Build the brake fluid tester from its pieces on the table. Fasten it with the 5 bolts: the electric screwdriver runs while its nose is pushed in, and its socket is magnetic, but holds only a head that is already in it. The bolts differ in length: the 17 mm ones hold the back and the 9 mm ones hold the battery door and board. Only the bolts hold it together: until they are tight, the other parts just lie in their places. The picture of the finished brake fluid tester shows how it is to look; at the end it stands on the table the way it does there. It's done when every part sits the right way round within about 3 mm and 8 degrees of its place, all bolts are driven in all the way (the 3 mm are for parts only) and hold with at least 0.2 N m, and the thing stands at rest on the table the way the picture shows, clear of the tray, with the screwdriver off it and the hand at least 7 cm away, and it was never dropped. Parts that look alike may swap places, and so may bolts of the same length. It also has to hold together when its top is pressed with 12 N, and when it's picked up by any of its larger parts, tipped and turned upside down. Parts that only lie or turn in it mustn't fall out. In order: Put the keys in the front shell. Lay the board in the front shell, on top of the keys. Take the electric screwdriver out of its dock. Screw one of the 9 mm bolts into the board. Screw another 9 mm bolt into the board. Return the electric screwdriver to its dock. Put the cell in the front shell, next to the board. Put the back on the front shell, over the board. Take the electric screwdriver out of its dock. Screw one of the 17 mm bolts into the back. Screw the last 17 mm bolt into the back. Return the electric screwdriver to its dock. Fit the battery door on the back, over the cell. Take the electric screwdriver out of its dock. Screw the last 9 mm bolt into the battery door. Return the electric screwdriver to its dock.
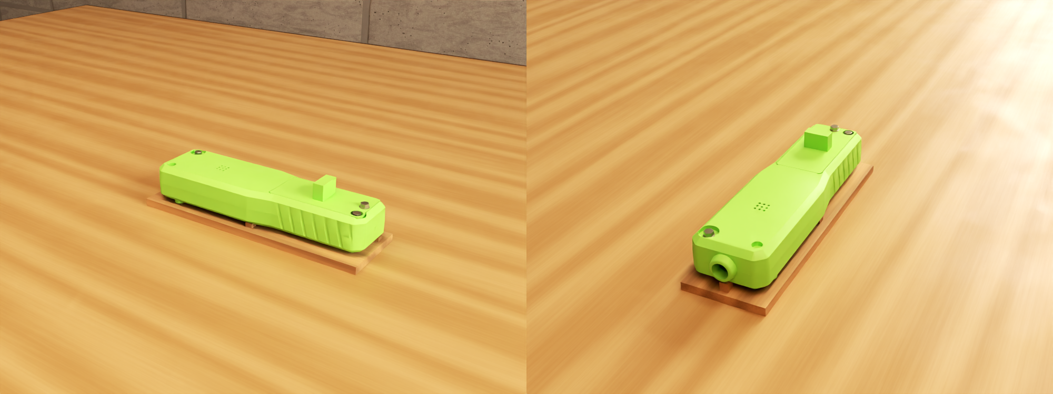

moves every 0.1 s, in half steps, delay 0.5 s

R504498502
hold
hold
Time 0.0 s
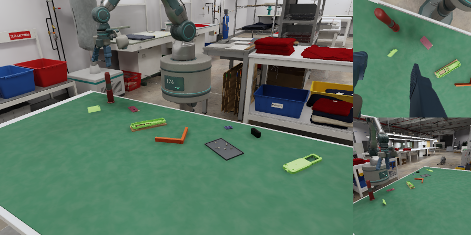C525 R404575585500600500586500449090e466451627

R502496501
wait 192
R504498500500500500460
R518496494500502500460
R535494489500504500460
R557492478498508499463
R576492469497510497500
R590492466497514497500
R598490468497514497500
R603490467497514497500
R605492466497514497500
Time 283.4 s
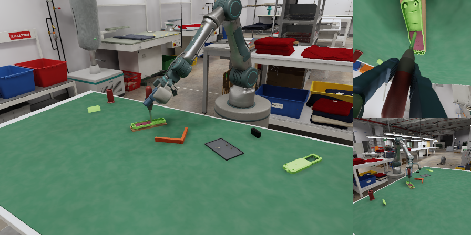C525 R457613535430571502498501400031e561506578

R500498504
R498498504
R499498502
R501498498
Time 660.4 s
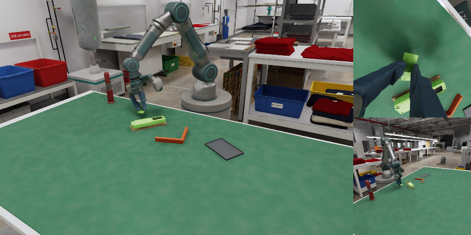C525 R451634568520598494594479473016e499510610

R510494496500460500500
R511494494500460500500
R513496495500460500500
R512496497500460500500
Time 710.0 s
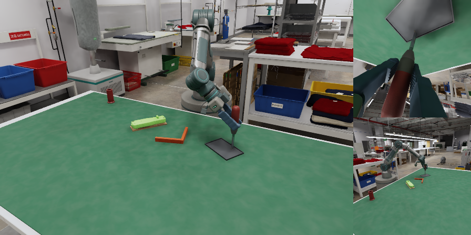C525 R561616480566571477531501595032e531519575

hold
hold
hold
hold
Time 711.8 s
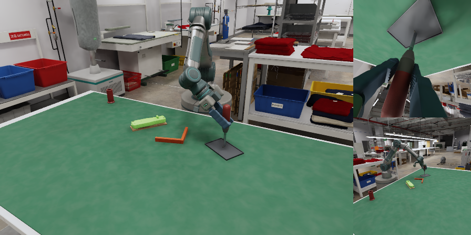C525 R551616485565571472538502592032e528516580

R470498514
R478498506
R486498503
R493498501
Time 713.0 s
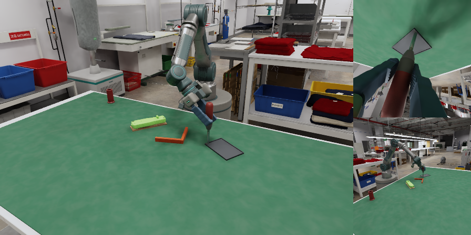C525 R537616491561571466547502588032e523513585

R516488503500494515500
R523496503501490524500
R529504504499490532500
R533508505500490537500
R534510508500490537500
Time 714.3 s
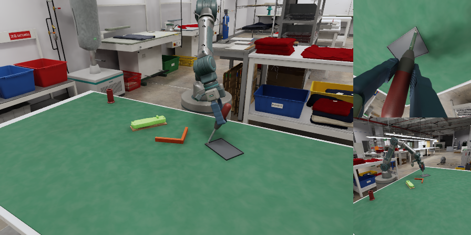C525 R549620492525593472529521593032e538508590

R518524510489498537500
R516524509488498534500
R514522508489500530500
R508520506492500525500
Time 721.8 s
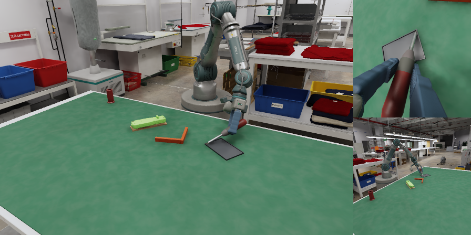C525 R556635496473586457503545589032e556511587

R493492510533482510500
R493492510535484510500
R493492510536482508500
R493492510534482508500
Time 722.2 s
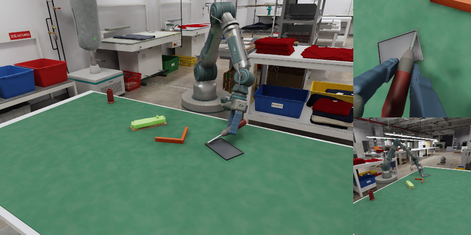C525 R555635497473592471492527596032e555512585

R494492508534484508500
R492494508534484508500
R492494508536484508500
R492492508536482508500
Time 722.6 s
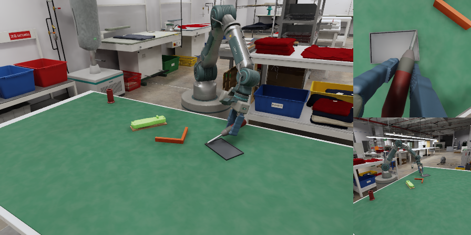C525 R555634498470595491479503598032e556516579

R493492506536482508500
R493492506534484508500
R493492506533484510500
R494492504534482508500
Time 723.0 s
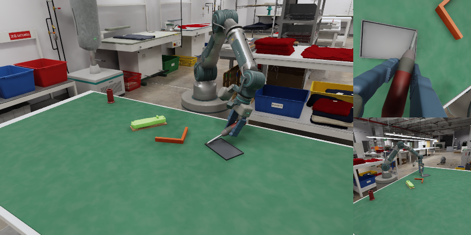C525 R554633499466593509467479592032e557522572

R492492503534482508500
R495492502526488506500
R495492502512494503500
R501492503500500500500
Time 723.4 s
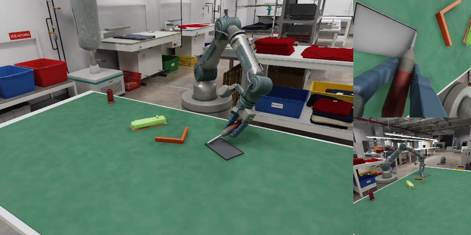C525 R553632500458587526458456579032e560530564

R506492502494502498500
R510494502487508495500
R508494501478512491500
R504494502471516488500
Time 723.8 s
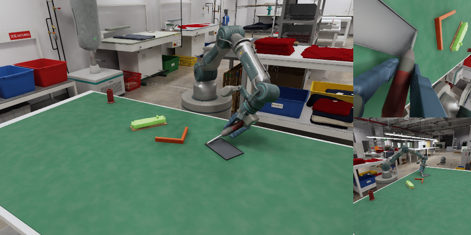C525 R552631500452579537454441566032e562537558

R506496500469518487500
R506498500469518487500
R509498499466520488500
R508498501467520490500
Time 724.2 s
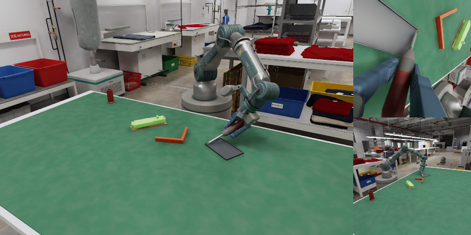C525 R554630500457584533455448573032e561533561

R506498500468518493500
R505498498472516495500
R505498498476512494500
R504496500484508497500
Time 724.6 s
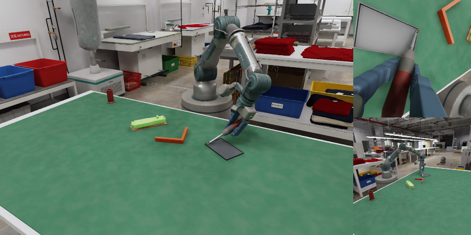C525 R555631499468593518462470588032e558524569

R503496499490506498500
R503496499494504500500
hold
hold
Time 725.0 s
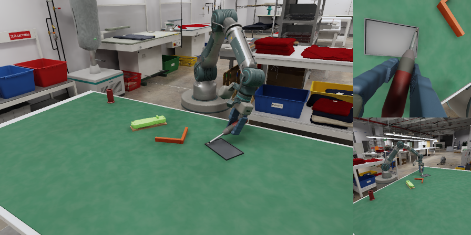C525 R556631499473596502472490595032e556518576

hold
hold
hold
hold
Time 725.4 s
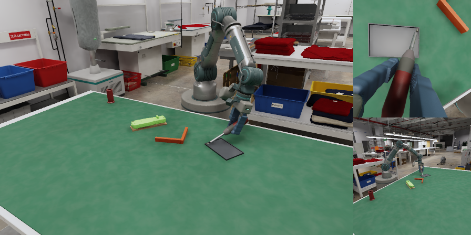C525 R557632498473596498475495597032e556517577

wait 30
R499496502496502498500
R500496500492506499500
R501498498484510496500
R503500499480514496500
R502500496476518496500
R502500494471522496500
R501502492469522496500
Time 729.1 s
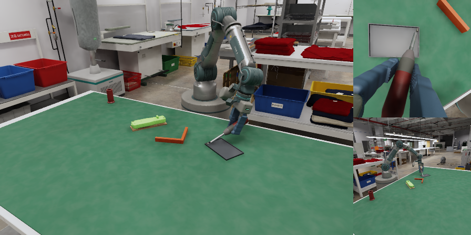C525 R557632498474596496476497597032e556517578

R501502492471520496500
R501502492472520499500
R501502492471520501500
R502502494474518500500
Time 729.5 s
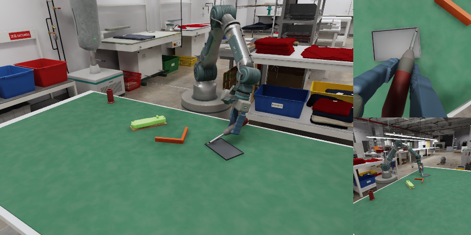C525 R557633497475595484489514598032e555514582

R502502494478516500500
R499500497485512500500
R496498500488508502500
R493494501
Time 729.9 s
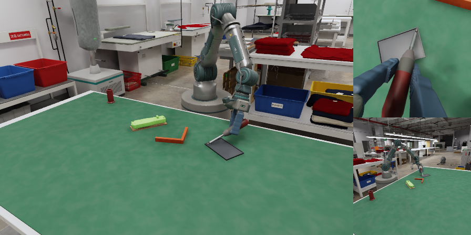C525 R557634495473591469503533594032e556513584

R493494501
R493498501
R495500502
R495498511508490501500
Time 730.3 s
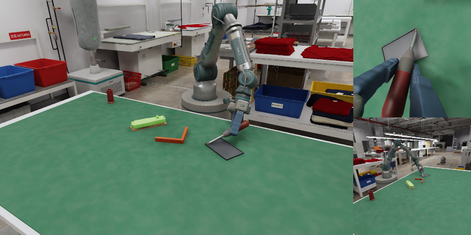C525 R557635494469587460511544589032e558513585

R494496519516478503500
R491494522523474503500
R492494518524478506500
R492496514527482507500
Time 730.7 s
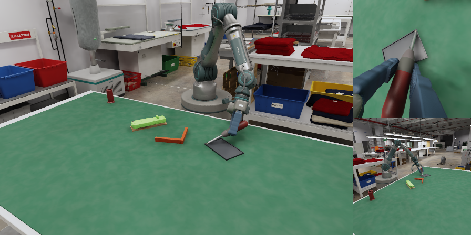C525 R556635493469586460511545588032e557513584

R493496512531484509500
R493494512534484508500
R493494510534484508500
R493494510534484508500
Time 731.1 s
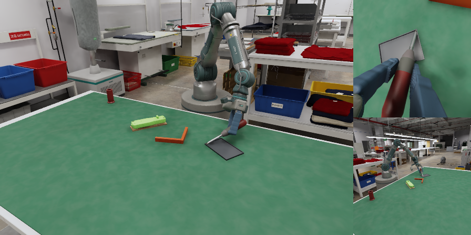C525 R556635497473591467496533594032e555512585

R495492511534484508500
R493492510532484507500
R493492510532484507500
R494492508534486508500
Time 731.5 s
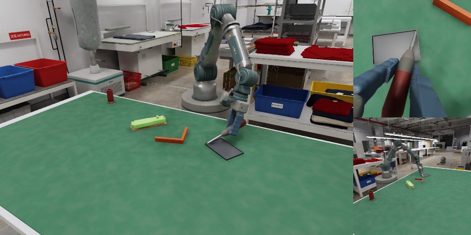C525 R555635498472595484482511598032e556515581

R494492508534486508500
R495494507534484508500
R494492508532484507500
R495492507534484506500
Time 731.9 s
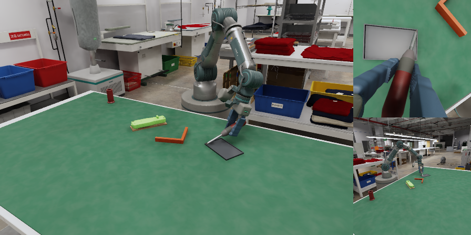C525 R554633499467595502470488595032e557519575

R495490507534484506500
R494490504534486508500
R496490505530486506500
R497490503520490504500
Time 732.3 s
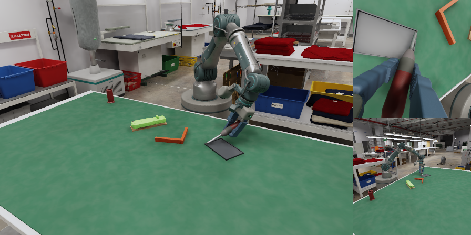C525 R553632500460590520461464585032e559527567

hold
R503492503498502499500
R509492504493504497500
R512492503486510492500
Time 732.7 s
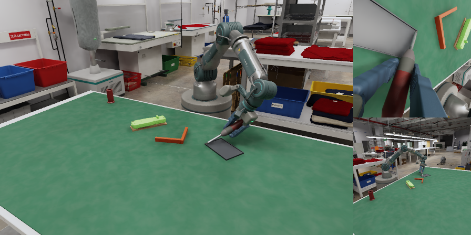C525 R552631500453581535455444569032e562535560

R508494501479514489500
R504496500471516488500
R506496500469518487500
R509498499466520488500
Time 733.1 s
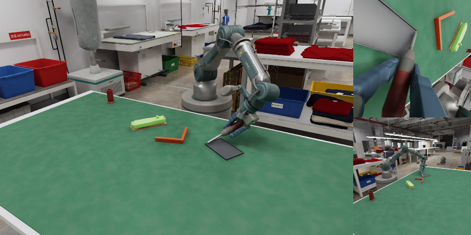C525 R553630500453581536454443568032e562536560

R508498497465520490500
R508498497467518490500
R508498497469518491500
R506500496474516495500
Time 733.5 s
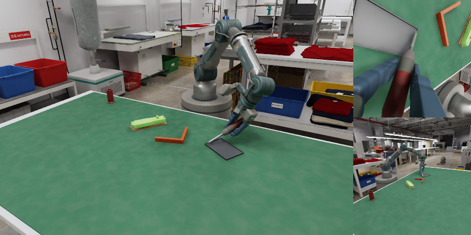C525 R554630500463589525458460581032e559528566

R505500498479512498500
R503498499486508498500
R502498501490506498500
hold
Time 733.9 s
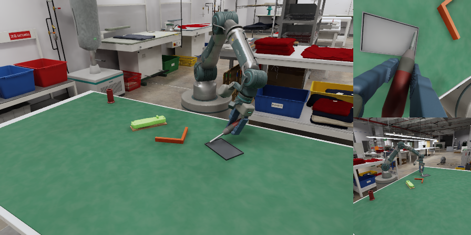C525 R556631499472596508468483593032e556520574

hold
R499496502498500499500
R499496502
hold
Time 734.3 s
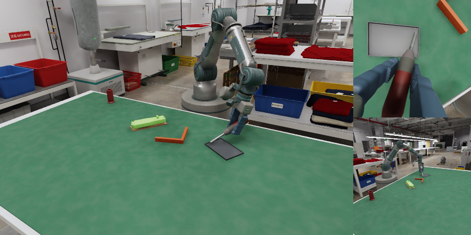C525 R557632498473596499475494597032e556518577

hold
hold
hold
hold
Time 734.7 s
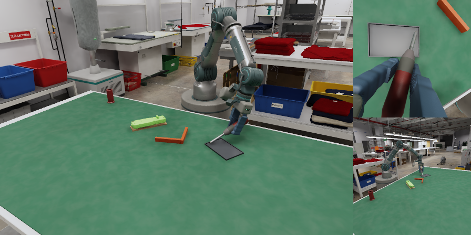C525 R557632498474596498475495597032e556517577

hold
hold
hold
hold
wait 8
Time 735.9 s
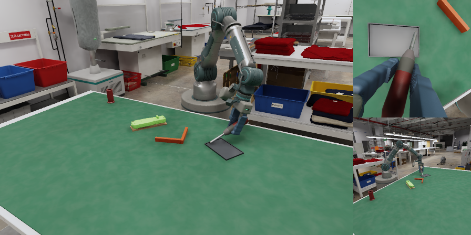C525 R557632498474596498475495597032e556517577

hold
hold
hold
hold
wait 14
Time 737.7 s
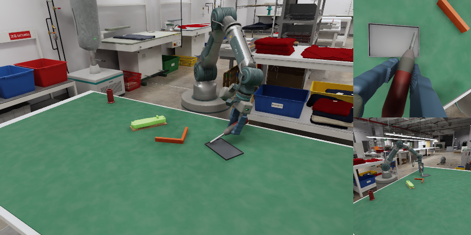C525 R557632498474596498475495597032e556517577

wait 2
R501492503
R501480503
R498462504
R492440510500508496500
R483426515500516489500
R470436515501524483500
R459456515502530479500
R454472517502532479500
R454474522500532478500
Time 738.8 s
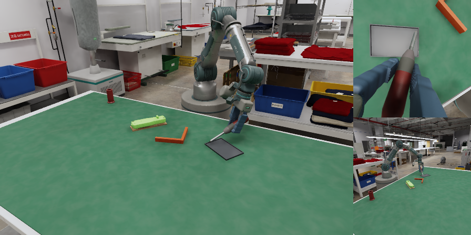C525 R557628499474596498475495597032e555515580

R454476526497532477500
R452478527496532479500
R448480526496532479500
R446482525495532481500
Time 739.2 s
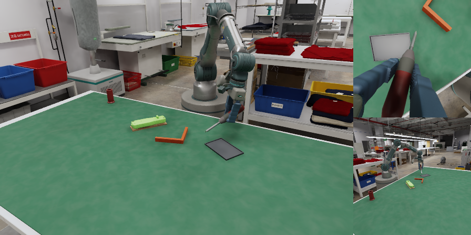C525 R550617501486599503493496600032e548511585

R441482527493532480500
R439482531491532481500
R438480535491532481500
R441480538491532481500
